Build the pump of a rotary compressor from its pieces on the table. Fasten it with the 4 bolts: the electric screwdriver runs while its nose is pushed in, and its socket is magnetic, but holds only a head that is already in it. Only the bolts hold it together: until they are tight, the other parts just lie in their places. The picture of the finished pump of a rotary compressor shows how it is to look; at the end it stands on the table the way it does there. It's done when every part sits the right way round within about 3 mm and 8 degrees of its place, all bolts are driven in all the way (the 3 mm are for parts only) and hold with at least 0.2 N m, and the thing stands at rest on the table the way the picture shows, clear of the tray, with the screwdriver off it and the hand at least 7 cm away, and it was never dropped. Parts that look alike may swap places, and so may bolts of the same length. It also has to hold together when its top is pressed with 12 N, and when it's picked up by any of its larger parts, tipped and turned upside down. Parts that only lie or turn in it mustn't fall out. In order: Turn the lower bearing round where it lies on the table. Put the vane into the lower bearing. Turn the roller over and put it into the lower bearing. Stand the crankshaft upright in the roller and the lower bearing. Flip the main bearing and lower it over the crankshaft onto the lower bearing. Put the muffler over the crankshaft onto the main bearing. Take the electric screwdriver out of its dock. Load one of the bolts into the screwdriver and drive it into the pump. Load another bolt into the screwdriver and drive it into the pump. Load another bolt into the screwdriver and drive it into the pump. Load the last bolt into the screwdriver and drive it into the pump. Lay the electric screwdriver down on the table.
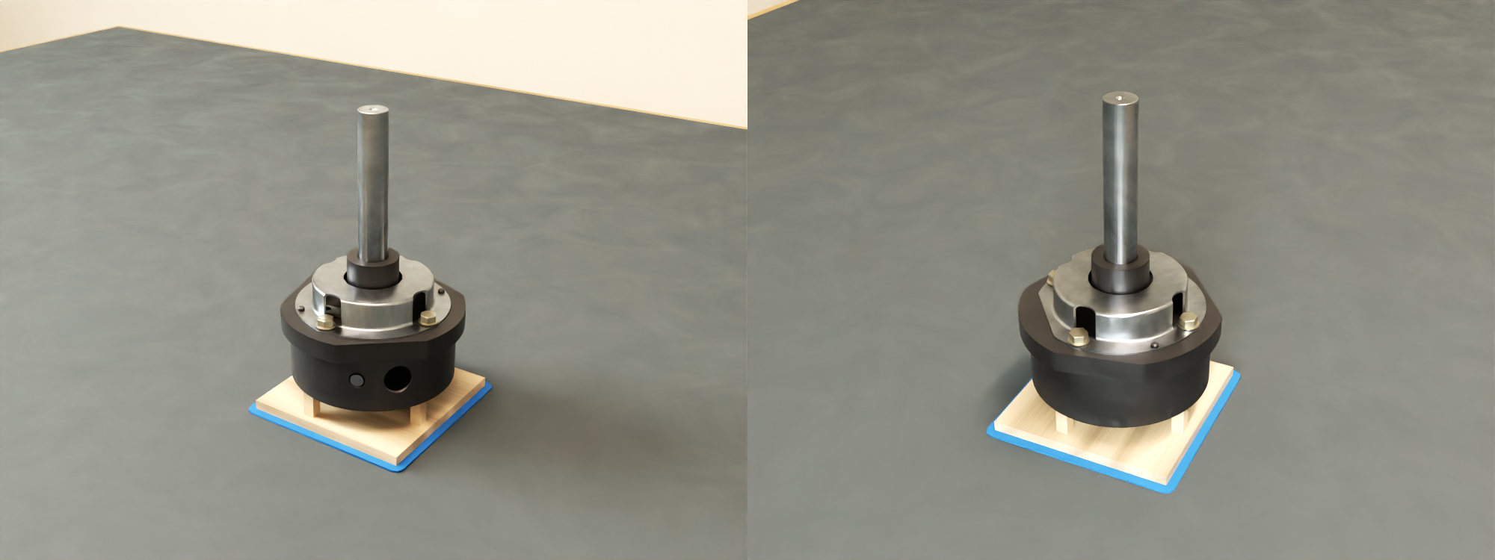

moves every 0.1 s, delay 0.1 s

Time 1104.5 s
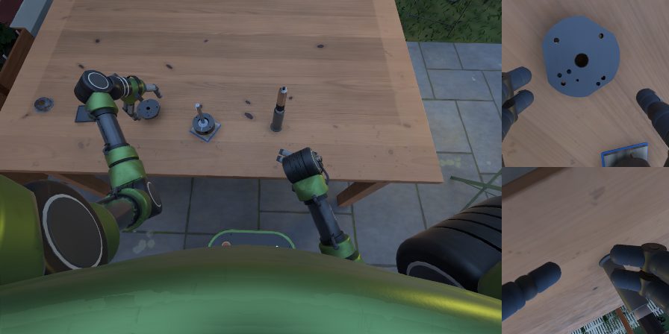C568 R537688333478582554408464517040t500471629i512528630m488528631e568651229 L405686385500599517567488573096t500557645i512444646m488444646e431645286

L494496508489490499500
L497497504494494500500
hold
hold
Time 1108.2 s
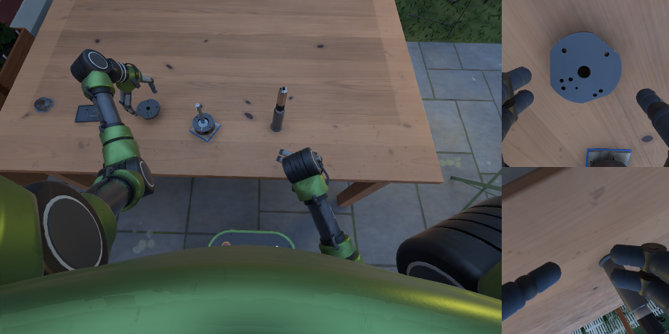C568 R537688333478582554408464517040t500471629i512528630m488528631e568651229 L402685388500600501556499583096t500557645i512444646m488444647e428640295

L499516499
L499520500499501501500
L500522500500501501500
L500520500
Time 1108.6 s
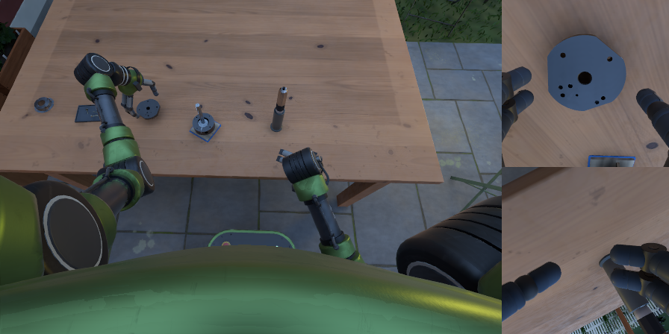C568 R537688333478582554408464517040t500471629i512528630m488528631e568651229 L401690388500600500556500583096t500557645i512444646m488444647e427640296

L501517499
L500512499
L501508498
L500505499
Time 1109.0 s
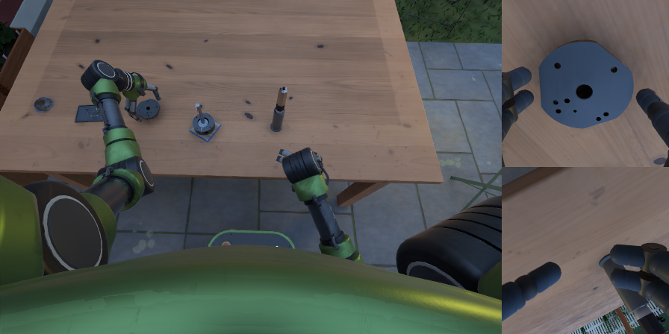C568 R537688333478582554408464517040t500471629i512528630m488528631e568651229 L401696389500600500557500582096t500557645i512444646m488444647e428640296

hold
hold
hold
hold
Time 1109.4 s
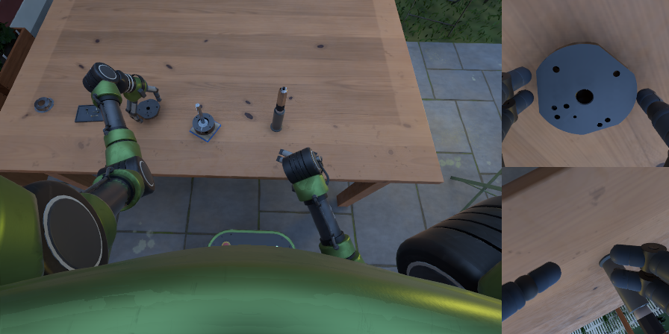C568 R537688333478582554408464517040t500471629i512528630m488528631e568651229 L401698389500600500557500582096t500557645i512444646m488444647e428640296

hold
Lt500497500i500503500m500503500
Lt500493501i500505501m500505501
Lt500485501i500512501m500511501
Lt500478499i500517500m500516500
Lt500501500i500499500m500499500
Li500497499m500497499
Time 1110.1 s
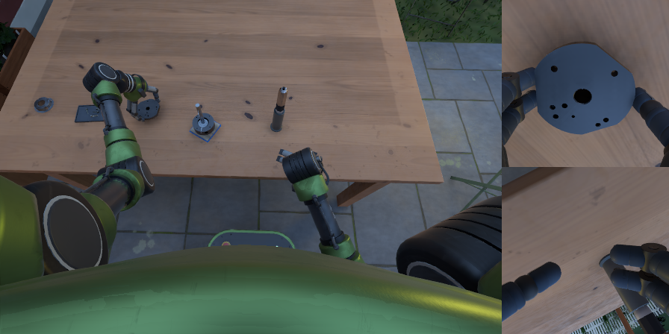C568 R537688333478582554408464517040t500471629i512528630m488528631e568651229 L401697389500600500557500582080t500549646i512452647m488452647e428640295

Lt500504499i500497499m500497499
Lt500502499
Lt500501500i500501500m500501500
Lt500495500i500505500m500505500
Lt500489501i500509501m500509501
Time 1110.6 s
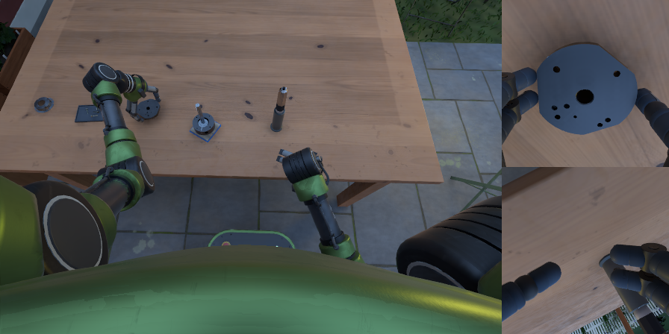C568 R537688333478582554408464517040t500471629i512528630m488528631e568651229 L401698389500600500557500582088t500553645i512449646m488449646e428640296

Lt500479499i500515500m500515500
Lt500469496i500522498m500522498
Lt500467495i500524498m500524498
Lt500466494i500527497m500527497
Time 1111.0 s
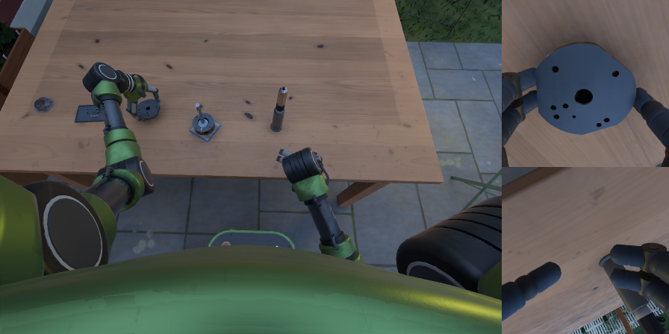C568 R537688333478582554408464517040t500471629i512528630m488528631e568651229 L401698389500600500557500582079t500549645i512453647m488453647e428640295

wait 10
Rt500494506i500505506m500505505
Rt500479515i500519514m500519514 Li500527496m500527496
Rt500464516i500535516m500535516
Rt500464511i500539510m500538510
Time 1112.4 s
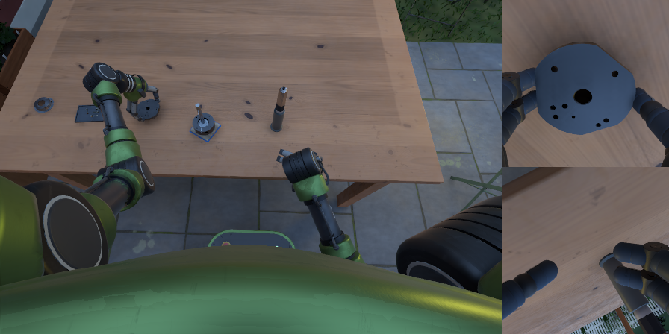C568 R537688333478582554408464517054t500464636i512535637m488535637e568651229 L401698389500600500557500582079t500548645i512453647m488453647e428640295

Ri500526503
Rt500488499i500513499m500513499
Rt500495498
Rt500497499
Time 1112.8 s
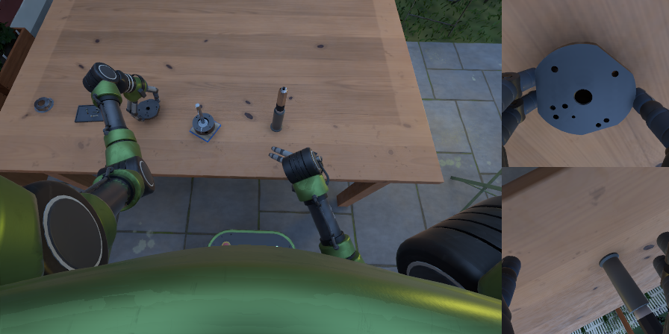C568 R537688333478582554408464517126t500427646i512573647m488573647e568651229 L401698389500600500557500582079t500549645i512453646m488453647e428640295

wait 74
Ri500499500m500499500
R500500499500501501500 L501497499
R500500499500504503500 L501495499
R499499500499508507500 L501491499501501501500
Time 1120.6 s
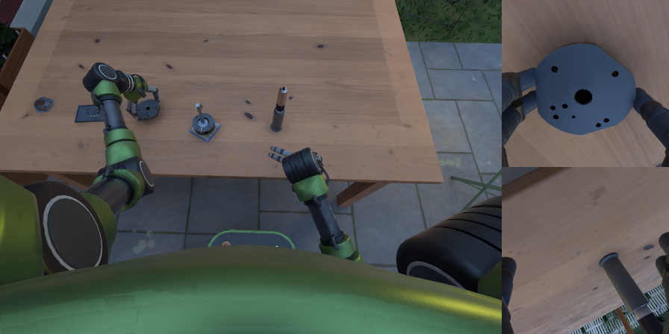C568 R537688333478581554409463518126t500425646i512573647m488573647e568651229 L401698388500600500557500582079t500548645i512453646m488453647e428640295

R497498500499513511500t500501500 L503486500502502501500
R495496501498519516500 L507481500504505503500
R494496502497525520500i500499500m500499500 L512476500508509505500
R493496504496529523500t500502501i500498501m500498501 L519474500512514507500
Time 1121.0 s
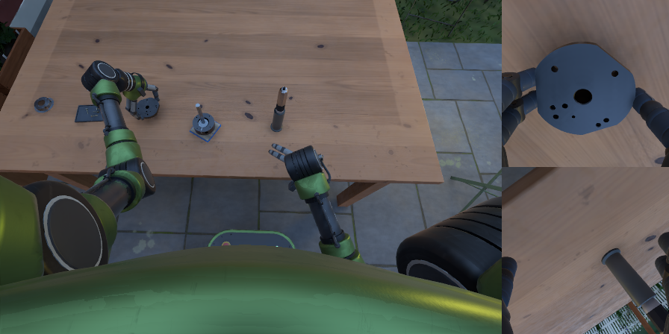C569 R533688330476579556419452534126t500426646i512573647m488573647e563651226 L400694386498600503560499580079t500548645i512453646m488453647e426641290

R491497504495531524500t500509503i500492502m500492502 L527474501516519510500
R491498505494532524500t500518505i500486504m500486504 L534475500520523512500
R490499506493532524500t500529506i500478505m500478505 L540475499522526514500
R491501507492532524500t500522503i500483503m500483503 L544475498524527514500
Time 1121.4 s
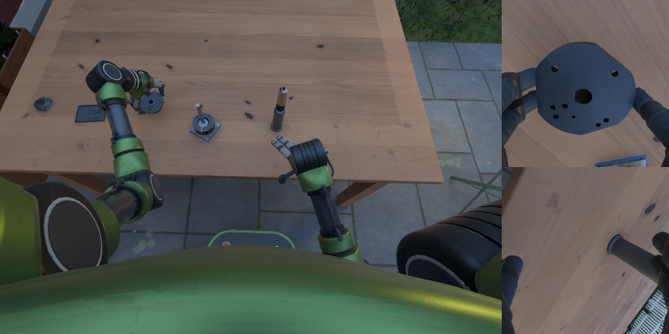C568 R533687334476576560447438558115t500434648i512566649m488566649e565652232 L410687389490598520574494567079t500548645i512453646m488453647e434645287

R491504507491532524500t500521500i500483501m500483501 L547475497525528514500
R492506509489532524500t500507498i500494499m500494499 L550476496525528514500
R492507509487532523500t500511497i500490499m500490499 L551477494525528515500
R493508510485532522500t500504497i500495498m500495498 L552479493525527515500
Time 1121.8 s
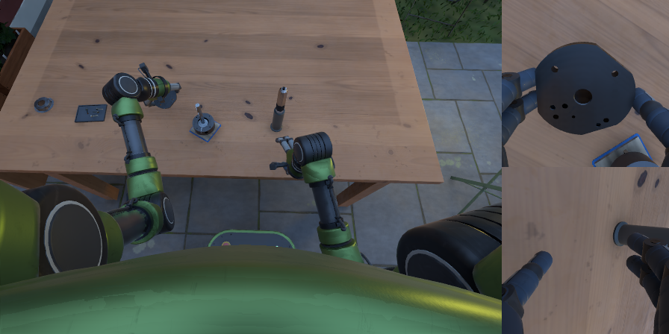C568 R529688338478577560496438578068t500461651i512546651m488546651e562653237 L427678390485583554594494534079t500548645i512453646m488453647e443651271

R494508511483532521500t500511495i500489497m500489497 L553481491525527515500
R496507512481531521500t500505496i500494497m500494497 L553483489525527515500
R498506512480530521500t500500498 L553485487525528515500
R500505513479529521500t500490499i500503498m500503498 L552487484525528515500
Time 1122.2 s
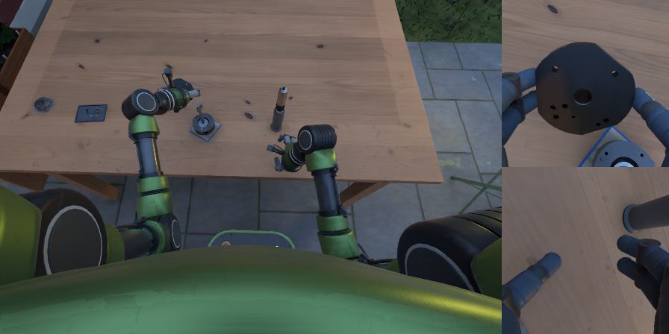C568 R527691341480582553535455582049t500470646i512536648m488536648e560653243 L442673388491565576600505507079t500548645i512453646m488453647e446653262

R502504513477528520500t500488500i500506499m500506499 L552490482525527516500
R505502513476527520500t500492500i500505499m500505499 L551492480525527516500
R507500513475526520500t500499500i500500499m500499500 L551495478525527516500
R510498513474526520500i500498500m500498500 L551496476525527516500
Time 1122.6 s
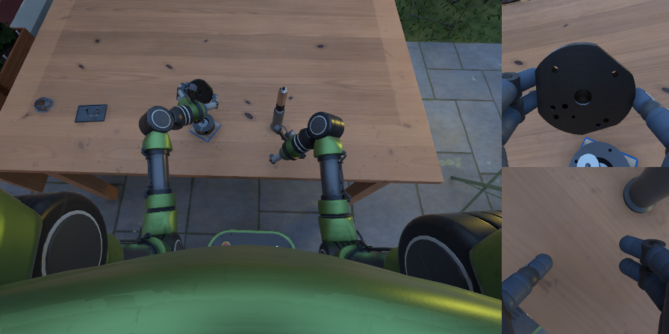C568 R527693346475589538568488572063t500459646i512540647m488540647e558653252 L460669384508540591595526480079t500548645i512453646m488453647e448654252

R512496513473525519500t500501500i500499500m500499500 L551497474525527516500
R515493512472524519500t500505500i500495500m500495500 L550499472526527516500
R518491511471522520500i500497500m500497500 L549500471526527516500
R521489510471521520500t500512498i500491499m500490499 L549501471526527516500
